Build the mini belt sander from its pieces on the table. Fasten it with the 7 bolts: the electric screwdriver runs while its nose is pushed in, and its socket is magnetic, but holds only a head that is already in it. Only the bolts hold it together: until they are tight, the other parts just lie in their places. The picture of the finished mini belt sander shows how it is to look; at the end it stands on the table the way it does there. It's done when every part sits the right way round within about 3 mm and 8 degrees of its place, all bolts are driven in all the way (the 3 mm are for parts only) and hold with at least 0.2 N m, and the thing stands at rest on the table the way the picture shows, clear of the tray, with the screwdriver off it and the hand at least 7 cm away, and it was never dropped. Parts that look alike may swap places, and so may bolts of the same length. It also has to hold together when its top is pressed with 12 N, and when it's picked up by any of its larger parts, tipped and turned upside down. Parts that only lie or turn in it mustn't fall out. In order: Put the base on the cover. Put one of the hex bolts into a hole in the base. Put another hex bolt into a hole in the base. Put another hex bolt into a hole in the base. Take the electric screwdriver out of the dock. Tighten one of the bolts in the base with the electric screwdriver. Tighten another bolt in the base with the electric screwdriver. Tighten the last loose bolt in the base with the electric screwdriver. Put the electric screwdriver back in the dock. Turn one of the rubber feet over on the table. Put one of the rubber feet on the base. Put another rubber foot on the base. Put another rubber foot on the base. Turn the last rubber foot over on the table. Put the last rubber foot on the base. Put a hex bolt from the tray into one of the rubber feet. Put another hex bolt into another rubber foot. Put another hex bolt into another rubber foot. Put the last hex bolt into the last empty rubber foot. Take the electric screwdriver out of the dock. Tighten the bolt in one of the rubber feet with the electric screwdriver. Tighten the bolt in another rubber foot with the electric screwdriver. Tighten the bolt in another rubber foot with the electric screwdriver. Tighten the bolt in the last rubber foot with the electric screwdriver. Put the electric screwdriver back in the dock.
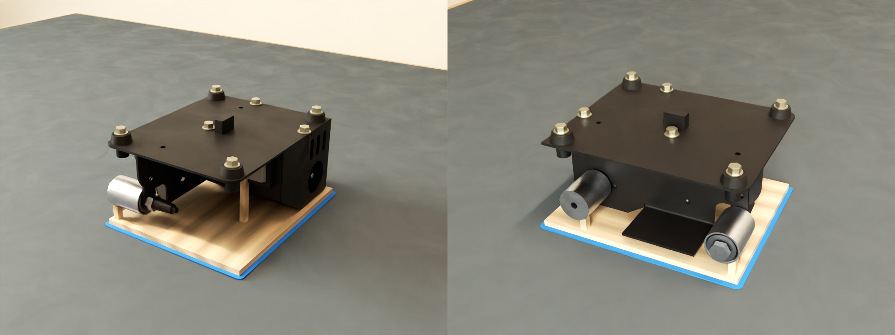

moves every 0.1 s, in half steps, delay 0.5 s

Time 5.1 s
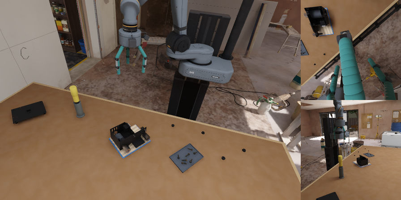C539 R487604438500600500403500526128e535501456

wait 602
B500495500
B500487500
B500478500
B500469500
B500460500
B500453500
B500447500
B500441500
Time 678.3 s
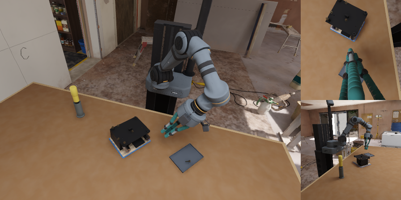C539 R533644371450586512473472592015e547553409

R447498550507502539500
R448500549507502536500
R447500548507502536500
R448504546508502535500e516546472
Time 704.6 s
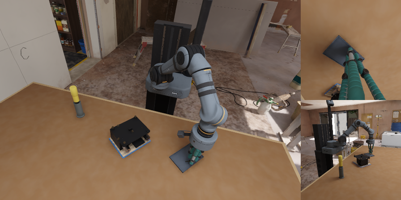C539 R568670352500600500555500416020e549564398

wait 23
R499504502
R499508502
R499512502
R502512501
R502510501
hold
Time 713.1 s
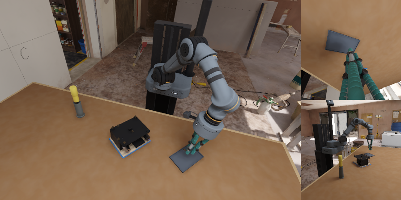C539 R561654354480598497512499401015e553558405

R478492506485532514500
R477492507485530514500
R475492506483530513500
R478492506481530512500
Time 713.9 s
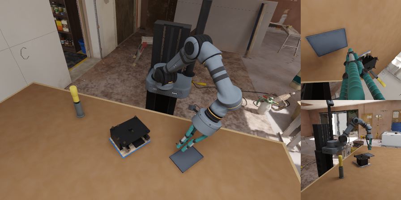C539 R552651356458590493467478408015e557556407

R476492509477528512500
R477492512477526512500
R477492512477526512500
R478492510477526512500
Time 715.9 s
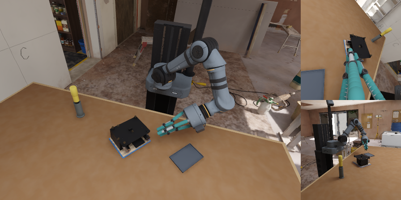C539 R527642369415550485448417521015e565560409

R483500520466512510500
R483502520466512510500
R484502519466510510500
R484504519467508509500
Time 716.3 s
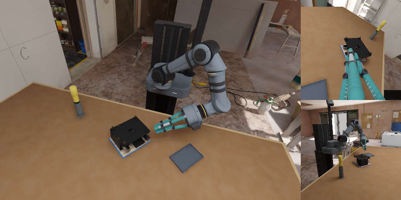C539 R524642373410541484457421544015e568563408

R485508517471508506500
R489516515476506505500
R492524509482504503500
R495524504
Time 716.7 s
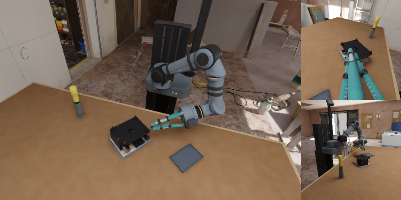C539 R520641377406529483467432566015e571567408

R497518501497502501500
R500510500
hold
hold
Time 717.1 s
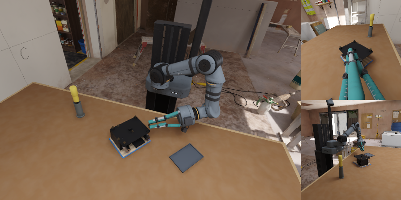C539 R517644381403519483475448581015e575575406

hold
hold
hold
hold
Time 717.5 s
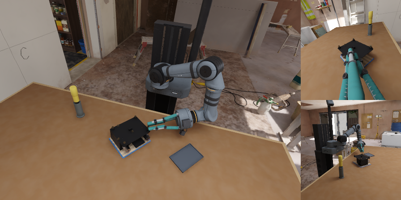C539 R516647381403518484477450583015e576578405

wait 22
R499502502
R498502503
R498504503
R499504502
R500504500
R501504498
R500504500
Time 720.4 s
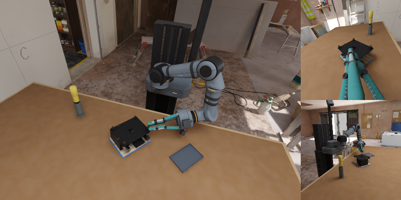C539 R517647382403518483476450583015e576577405

R500504500
R500504500
R500504500
R500506500
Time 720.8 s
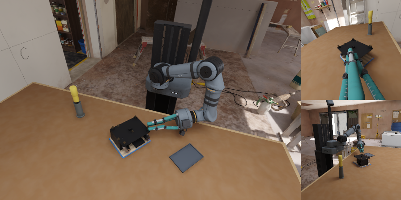C539 R516648382403518483476450583015e576578405

R500506500
hold
R500504500
hold
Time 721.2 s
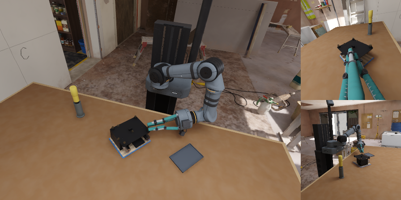C539 R516649382403518483476450583015e576579404

R500502500
R500502500
R500504500
R500506500
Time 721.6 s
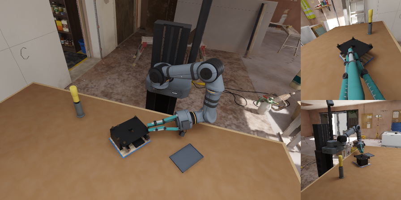C539 R516650382403518483476450583015e577580404

R500506500
R500504500
hold
hold
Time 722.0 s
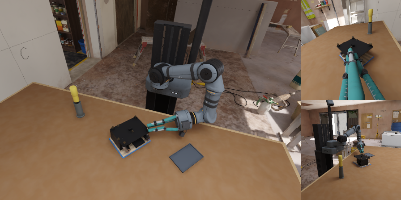C539 R516651382403518483476450583015e577580404

hold
hold
hold
hold
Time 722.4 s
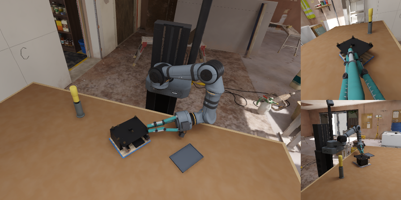C539 R516652382403518483476450583015e577581404

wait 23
R500502500500500500514
R500502500500500500505
R500500500
hold
hold
hold
hold
hold
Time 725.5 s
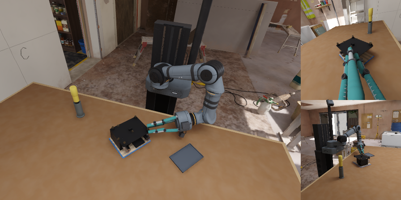C539 R516652382403518483476450583021e577581404

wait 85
R500498500
R500490500
R500478500
R500466500e499466502
R500456500e504454498
R500446500e504446498
R500440500e501440498
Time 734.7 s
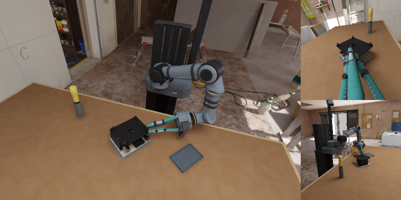C539 R516651382403518483476450583020e577581404

R500434500e500434500
R500432500e501432498
R502430501e501432498
R502430501e501432498
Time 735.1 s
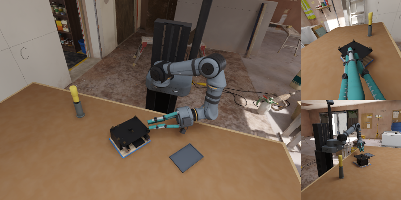C539 R516643382403518483476450583020e577574404

R500434500e500436496
R500440500e499442495
R500448500e500450493
R500458500e500460493
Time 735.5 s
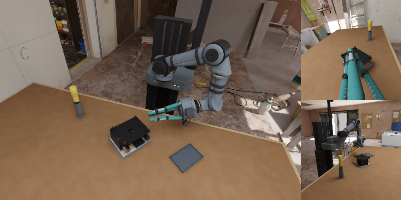C539 R516629382403519483476450583020e577560404

R500470500e499470495
R500482500
R499492502
hold
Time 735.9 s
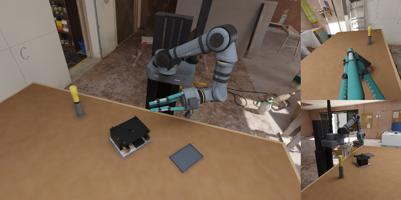C539 R516614382403519484476450583020e577543405

hold
hold
hold
hold
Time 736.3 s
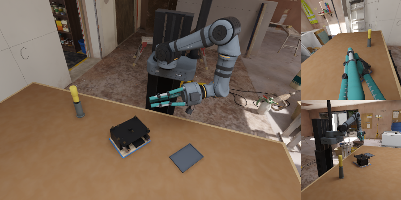C539 R516609382403518483476450583020e577539405

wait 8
R500496500
R500486500
R493474496499500497540
R479460488497500494540
R455458478495502488540
R430466466495502481536
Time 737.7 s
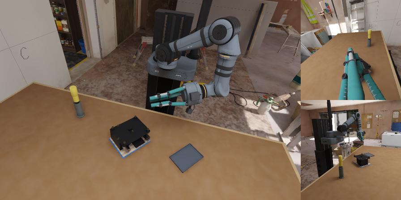C539 R516609382403518483476450583020e577539405

R412476460495502476500
R408482463495504474500
R410488468493504473500
R411494473493504473500
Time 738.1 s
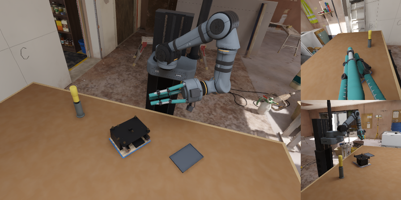C539 R515604381404520483475451584028e572533407

R408496479494504471500
R408496483494506471500
R408496490493506468500
R411498497493506468500
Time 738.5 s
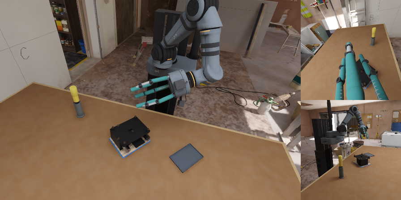C539 R498598373408536485470459586064e549521412

R414500505495508469500
R415502515495508469500
R417500523496508467500
R419500531496510467500
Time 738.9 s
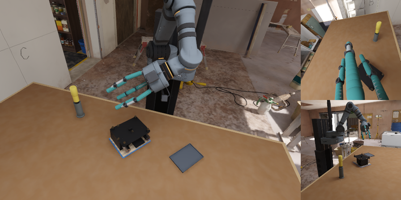C539 R478597369417554487466470589064e528515419

R422502538496512467500
R425504544498512468500
R429506554498510468500
R434508561497510470500
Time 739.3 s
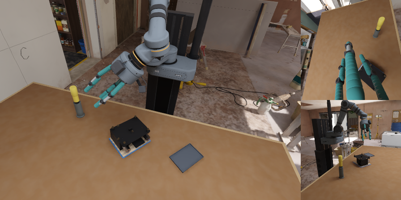C539 R459597370431572489466482592064e513513428

R438510566498512471500
R442510571501512470500
R446514577503512472500
R447516583502512473500
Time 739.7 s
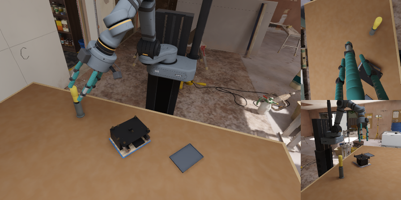C539 R442597378449586492471491595064e500513435

R450520585502512473500
R457526586504510474500
R463538583504510477500
R468550574502510480500
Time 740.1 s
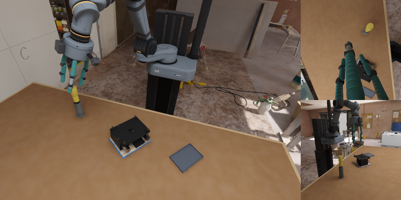C539 R429599392469595495478498598064e486514441

R477562556503508488500
R490570529501504494500
R501570505
R503562499
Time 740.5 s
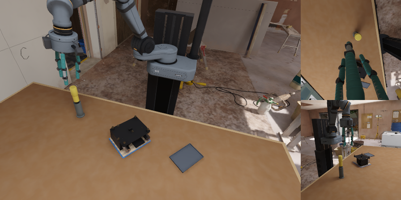C539 R418603411489599499487500599064e472518447

R501552498
R501542498
R501532498
R499520497
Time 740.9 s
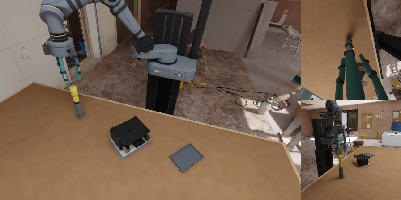C539 R413616423500600500492500600064e462523450

R498510499
hold
hold
hold
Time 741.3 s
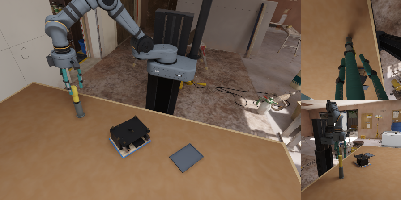C539 R414628422500600500492500600064e459526448

hold
hold
hold
hold
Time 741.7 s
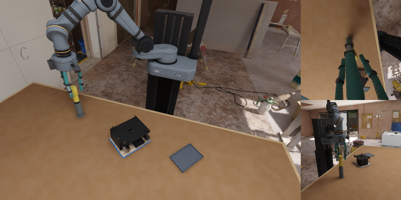C539 R414631422499600500492500600064e458527447

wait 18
R500500500500500500460
R500500500500500500460
R500500500500500500460
R500500500500500500460
R500500500500500500460
R500500500500500500465
hold
hold
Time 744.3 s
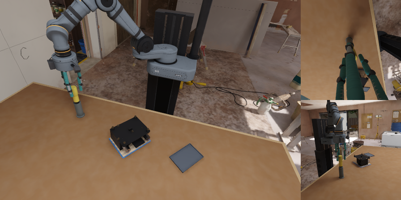C539 R414631422499600500492500600052e458527447

hold
hold
hold
hold
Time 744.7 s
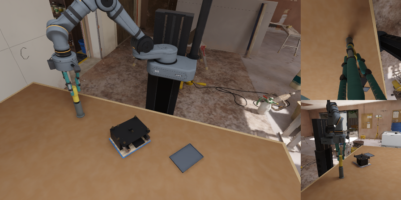C539 R414631422499600500492500600035e458527447

hold
hold
hold
hold
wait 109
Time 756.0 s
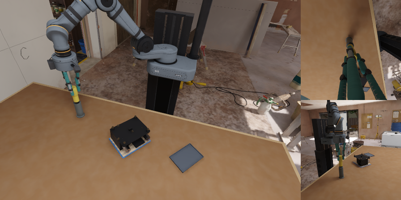C539 R414631422499600500492500600034e458527447

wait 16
R500492500
R497480501
R497458501
R499438502
R502418501
R502406501
R501398498
R506398497500498500500
R536418491500492500500e531480511
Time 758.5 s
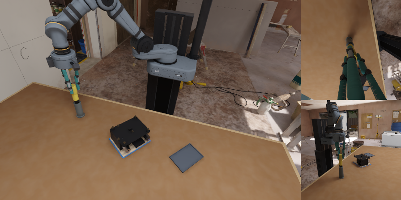C539 R413627422499600500492500600034e459526448

R570444483500486500500
R593464480500482500500
R601476478501480498500
R604488477501480498500
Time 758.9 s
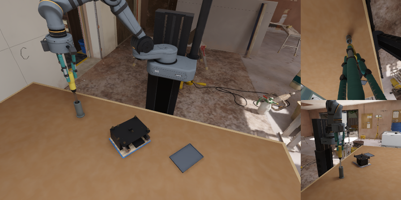C539 R414607422499600500492500600034e464521451

R604496477501482498500
R604498477499480497500
R606496477500480496500
R604498477502480497500
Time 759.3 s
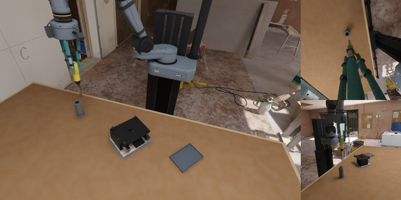C539 R426594419498600500483500599034e475515454

R602502476501480498500
R603504475499480497500
R602504476499482497500
R595508479501482498500e527498509
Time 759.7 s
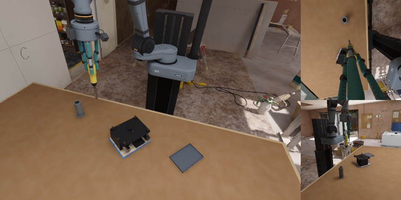C539 R448593414498600499469500595034e490510456

R593512480500482500500
R582516483499484497500
R570520488499486497500
R549528492499490497500
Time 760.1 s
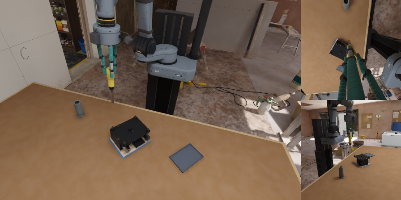C539 R470593409499600499455500589034e501509459

R528532496
R511526497500498500500
R503516499500498500500
hold
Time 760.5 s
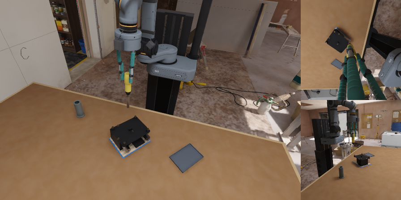C539 R489596404499600499444500583034e507508460

R500502500
hold
hold
hold
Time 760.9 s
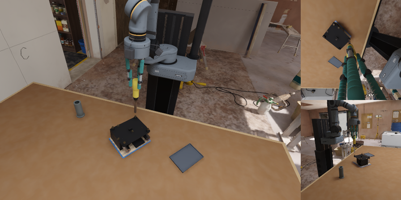C539 R497602403499600499440501580034e509508458

hold
hold
hold
hold
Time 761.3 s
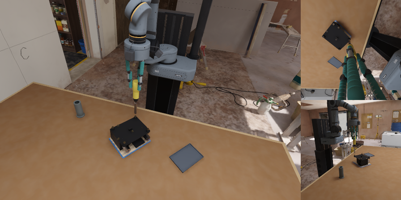C539 R497603403500600499440501580034e508508457

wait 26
R500502500
R500508500
R501512503
R501510503
R500508500
R500508500
R500508500
